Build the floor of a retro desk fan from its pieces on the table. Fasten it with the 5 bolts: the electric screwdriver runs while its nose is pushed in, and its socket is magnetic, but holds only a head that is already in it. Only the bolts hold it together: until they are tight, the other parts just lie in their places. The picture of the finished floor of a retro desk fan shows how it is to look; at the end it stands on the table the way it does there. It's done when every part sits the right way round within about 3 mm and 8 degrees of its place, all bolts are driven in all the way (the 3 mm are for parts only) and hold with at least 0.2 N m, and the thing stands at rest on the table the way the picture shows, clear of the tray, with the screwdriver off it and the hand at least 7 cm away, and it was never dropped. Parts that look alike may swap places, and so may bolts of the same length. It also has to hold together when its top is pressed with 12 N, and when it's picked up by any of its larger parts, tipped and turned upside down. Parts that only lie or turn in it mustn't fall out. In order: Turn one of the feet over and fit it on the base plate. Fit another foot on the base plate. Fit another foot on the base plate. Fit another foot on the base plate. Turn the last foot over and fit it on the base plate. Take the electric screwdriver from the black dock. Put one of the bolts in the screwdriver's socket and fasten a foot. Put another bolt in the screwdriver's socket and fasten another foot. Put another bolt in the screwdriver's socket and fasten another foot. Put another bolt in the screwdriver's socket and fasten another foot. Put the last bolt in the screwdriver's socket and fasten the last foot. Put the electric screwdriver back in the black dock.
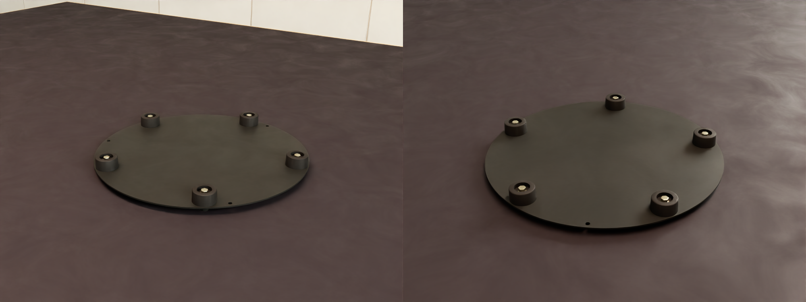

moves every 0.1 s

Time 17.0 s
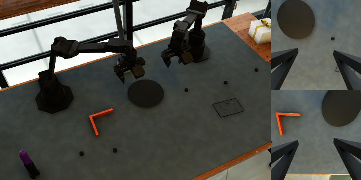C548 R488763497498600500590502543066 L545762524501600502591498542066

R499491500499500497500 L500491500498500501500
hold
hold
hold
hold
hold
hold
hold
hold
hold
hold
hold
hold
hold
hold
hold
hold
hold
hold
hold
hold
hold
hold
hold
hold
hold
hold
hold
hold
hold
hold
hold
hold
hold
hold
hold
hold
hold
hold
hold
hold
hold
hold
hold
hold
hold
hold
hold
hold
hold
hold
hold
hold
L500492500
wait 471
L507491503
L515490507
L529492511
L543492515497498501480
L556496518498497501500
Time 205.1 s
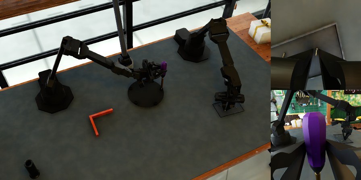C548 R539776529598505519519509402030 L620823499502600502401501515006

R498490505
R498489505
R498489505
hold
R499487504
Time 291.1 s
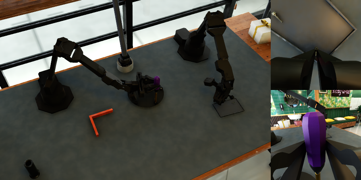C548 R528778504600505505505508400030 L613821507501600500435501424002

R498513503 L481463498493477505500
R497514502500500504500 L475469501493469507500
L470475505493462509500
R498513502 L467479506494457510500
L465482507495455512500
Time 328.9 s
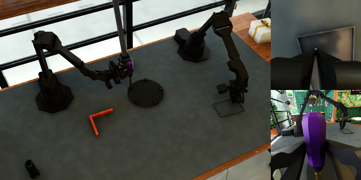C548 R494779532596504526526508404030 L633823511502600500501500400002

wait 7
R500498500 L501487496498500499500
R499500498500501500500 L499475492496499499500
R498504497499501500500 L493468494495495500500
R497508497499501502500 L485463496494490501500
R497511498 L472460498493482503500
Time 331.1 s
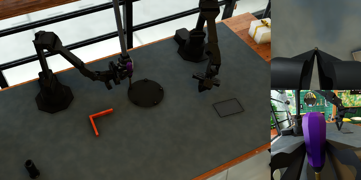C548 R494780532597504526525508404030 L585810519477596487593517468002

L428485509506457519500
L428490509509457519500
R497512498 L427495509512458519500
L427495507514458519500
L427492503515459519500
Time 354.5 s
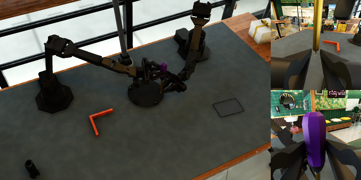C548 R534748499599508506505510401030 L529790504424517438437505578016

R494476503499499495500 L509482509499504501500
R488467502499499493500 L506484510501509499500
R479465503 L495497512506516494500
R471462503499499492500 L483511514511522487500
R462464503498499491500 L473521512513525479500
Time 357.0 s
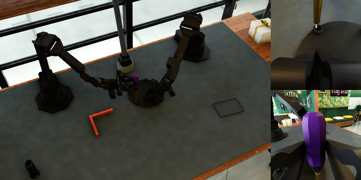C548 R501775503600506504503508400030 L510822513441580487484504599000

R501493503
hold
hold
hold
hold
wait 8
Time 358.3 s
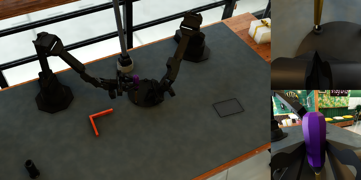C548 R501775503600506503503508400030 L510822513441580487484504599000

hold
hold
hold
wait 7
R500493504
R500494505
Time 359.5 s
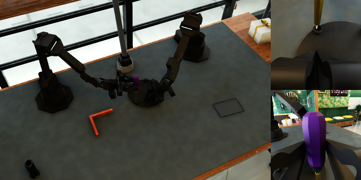C548 R501775503600506503503508400030 L510822513441580487484504599000

R500496505
R500496504
R500495503
R499494502
R499494503
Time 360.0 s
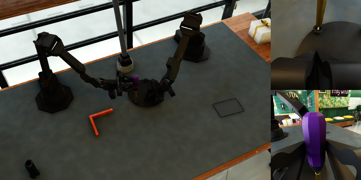C548 R501777504600505504503508400030 L510822513441580487484504599000

R499495503
hold
hold
hold
hold
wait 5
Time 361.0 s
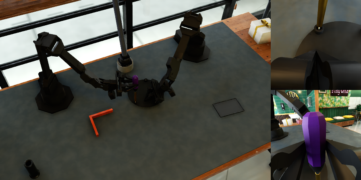C548 R500777504600506504503508400030 L510822513441580487484504599000

hold
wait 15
R501492502
R501493502
R501495502
R501496502
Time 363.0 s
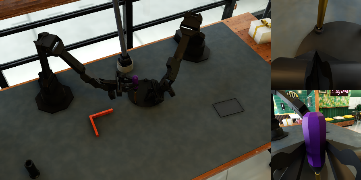C548 R500778504600506504503508400030 L510822513441580487484504599000

R501496502
R501496502
R500496502
R500496502
hold
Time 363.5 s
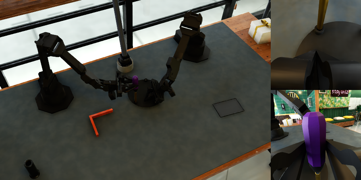C548 R501779505600505504503508400030 L510822513441580487484504599000

hold
hold
hold
hold
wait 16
R500498502
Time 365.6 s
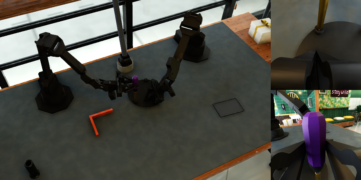C548 R500779505600505504503508400030 L510822513441580487484504599000

R499501502499500500500
R498505503499500501500
R498509503500499503500
R498512503500499503500
R498513503500499504500
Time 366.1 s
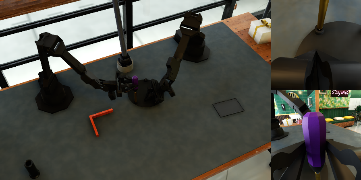C548 R500779505600505504503507400030 L510822513441580487484504599000

R498513502
hold
hold
hold
hold
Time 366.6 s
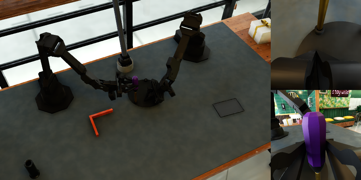C548 R500779505600505504503507400030 L509822513441580487484504599000

hold
hold
R497512502
hold
hold
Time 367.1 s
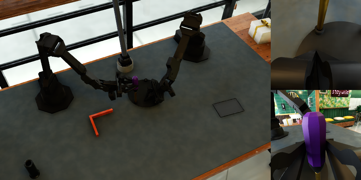C548 R500779505600505504503507400030 L509822513441580487484504599000

hold
R497512502
hold
hold
hold
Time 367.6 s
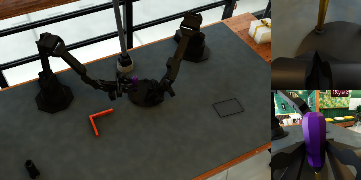C548 R500780505600505504503507400030 L509822513441580487484504599000

R497512502
hold
hold
R497512502
hold
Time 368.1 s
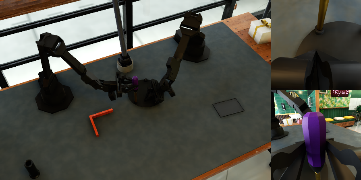C548 R500780505600505504504507400030 L509822513441580487484504599000

hold
R497512502
hold
hold
R497512502
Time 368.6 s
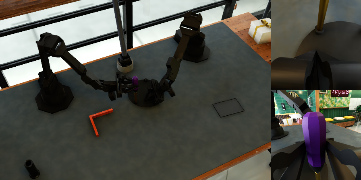C548 R500780505600505504504507400030 L509822513441580487484504599000

hold
hold
hold
R497512502
hold
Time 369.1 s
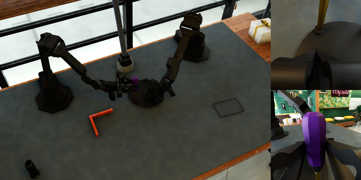C548 R500780505600505504504507400030 L509822513441580487484504599000

hold
hold
hold
R497512502
hold
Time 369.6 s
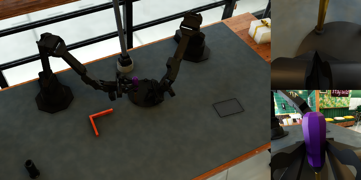C548 R500780505600505504504507400030 L509822513441580487484504599000

hold
hold
hold
hold
hold
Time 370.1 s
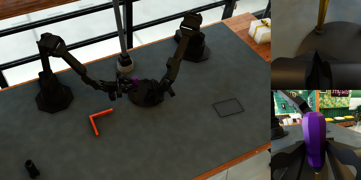C548 R500781505600505504504507400030 L509822513441580487484504599000

hold
hold
hold
hold
hold
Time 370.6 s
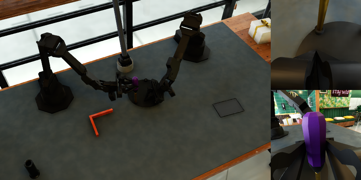C548 R500781505600505504504507400030 L509822513441580487484504599000

hold
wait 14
R498509502500500503500
R500501502500500501500
R502492502499499499500
R503483503499499496500
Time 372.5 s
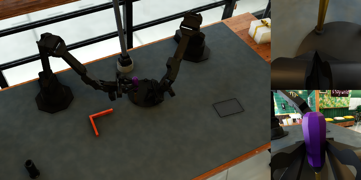C548 R500780505600505504504507400030 L509822513441580487484504599000

R504474502499499494500
R504466502499499492500
R504459502
R503450502
R502446503499499492500
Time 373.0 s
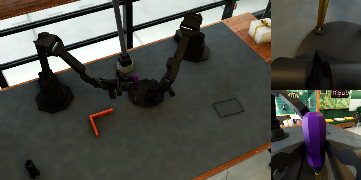C548 R501775505600504504504507400030 L509822513441580487484504599000

R501453503
R501460503499499495500
hold
hold
R502474502
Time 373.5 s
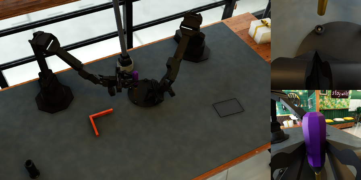C548 R500770505600505505504507400030 L509822513441580487484504599000

hold
hold
hold
hold
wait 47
R500477501 L498502501
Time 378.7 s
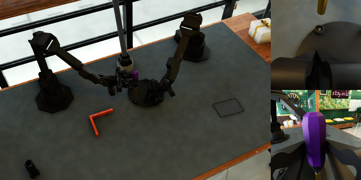C548 R501770505600504505505507400030 L509822513441580487484504599000

R495477496500501494500 L498498500
R487477489500503495500 L499492499499501500500
R476474479500506495500 L502485498498500500500
R466473469500509495500 L506477498498500501530
R457469460499512495500 L512466499495503500500
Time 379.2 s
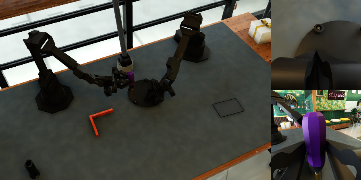C548 R495767501600503501500507400030 L510822513442580488484503599000

R450467455499514494500 L519455500491508499500
R445466452499516494500 L528450503486515496500
R443467452498518494500 L536452508483522493500
R443468452497519494500 L542457513480528489500
R443470453497520494500 L545461516479533487500
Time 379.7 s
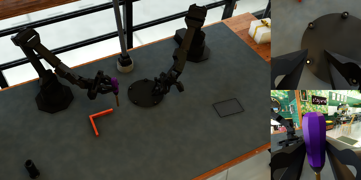C548 R473757481597499476477507403030 L522809517446584490513520597030

R443471453497520494500 L546464517478537485500
R443472452496521495500 L546466518478539484500
R442473452496522495500 L547467519479539483500
R442474452496523496500 L547469520481540483500
R442472452496523496500 L547471521483540483500
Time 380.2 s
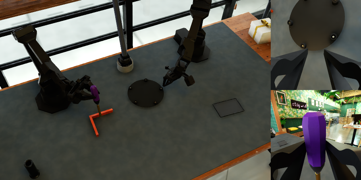C548 R450750462586494449449506414030 L539800525461592493567534566030

R442470452495523496500 L547473521485541482500
R443472450496523498500 L547474522486541481500
R444475448498523499500 L547475522488541481500
R444475448498523499500 L547478522491541481500
R443476449499523499500 L547480522493541481500
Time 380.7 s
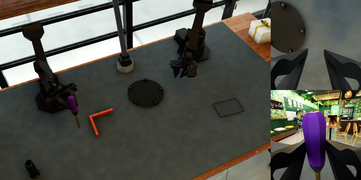C548 R428746443565495425425506434030 L557794534482598496598518510030

R443478449500522500500 L544482520496537482500
R442479449501521500500 L540483518497532484500
R442479449501520500500 L531486514499525487500
R441480449501519500500 L523488510499518491500
R441481448501517500500 L515490506
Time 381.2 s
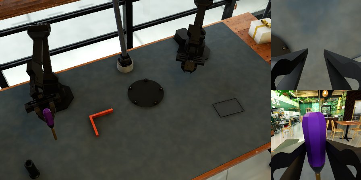C548 R405744423542501409410509458030 L569791540500600499595499470030

R441482448501516500500 L509491502498504497500
R441484448501516500500 L505492500498501499500
R442486450500515500500 L503493500
R449491456499512499500
R457498463498510499500
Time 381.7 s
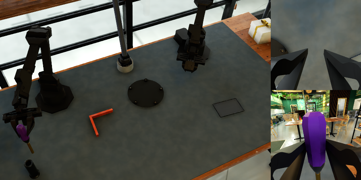C548 R383745405523506403403511478030 L571791540502600499595498468030

R469509474498507499500
R479516484498505499500
R487514491497504499500
R492511497
R495505499
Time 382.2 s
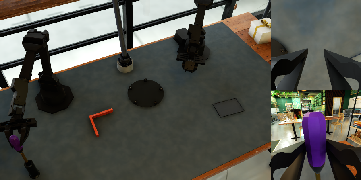C548 R376753400517507402402510484030 L571791540502600499595498468030

R497498500
hold
hold
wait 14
R498493500
R498496500
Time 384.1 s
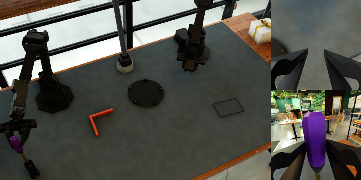C548 R376755399516507402402511484030 L571791540502600499595498468030

R498504500497500500500
R498517500
R498530500497501500500
R498541499497501500500
R499546499497502500500
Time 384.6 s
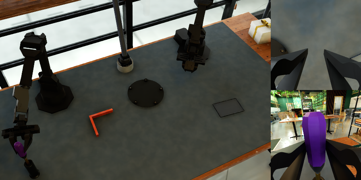C548 R375767399516507402402509484030 L571791540502600499595498468030

R498543499497502500500
R498536500497502500500
R499526500
R499517500497501500500
R499508499
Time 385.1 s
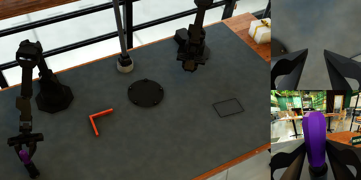C548 R374782399514506401401508487030 L571791540502600499595498468030

R499502499
hold
R502497499498500500500
hold
hold
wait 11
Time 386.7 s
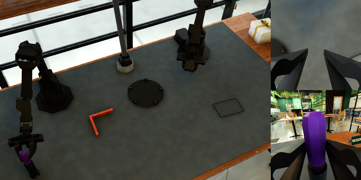C548 R374783399513505401401509487030 L571791540502600499595498468030

hold
R502497499499500500530
hold
hold
R502496499
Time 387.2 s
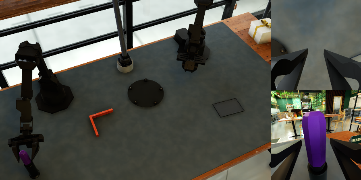C548 R374783399513505401401509488057 L571791540502600499595498468030

hold
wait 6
R500492502498500501500
R498488507497500501500
R495487518496500501500
R492485529
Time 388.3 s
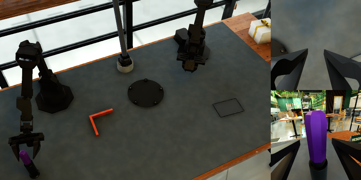C548 R374783402513505401401508487060 L571791540502600499595498468030

R489487538
R489490544
R491491540
R493492532
R496492520
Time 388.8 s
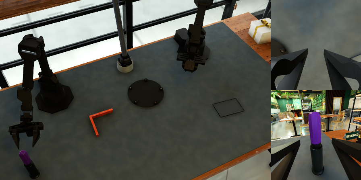C548 R371783416513504401401508488060 L571791540502600499595498468030

hold
hold
hold
hold
hold
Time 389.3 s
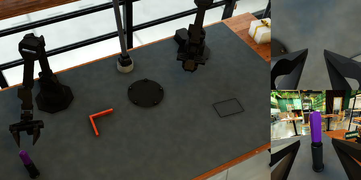C548 R371783418513504401401508487060 L571791540502600499595498468030

hold
hold
hold
hold
hold
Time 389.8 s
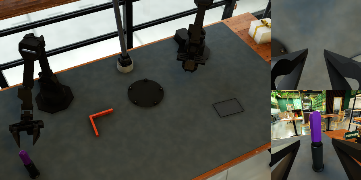C548 R371783418513504401401508487060 L571791540502600499595498468030

done
